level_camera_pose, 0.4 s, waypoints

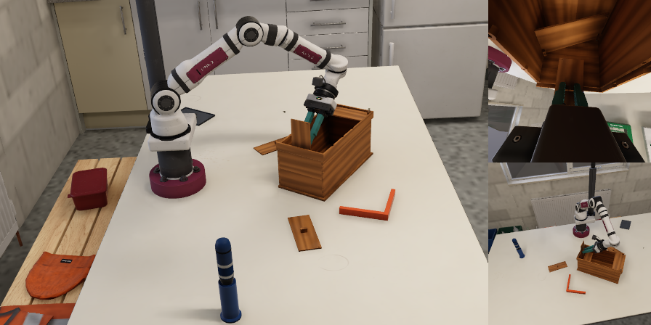R 109 816 1544, -45 65 -61, 81 1 -59, 17. Camera 975, -4 49 87, 100 8 0
R527704636455565439581501441017

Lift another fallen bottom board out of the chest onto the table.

R527708636455565439581500441008
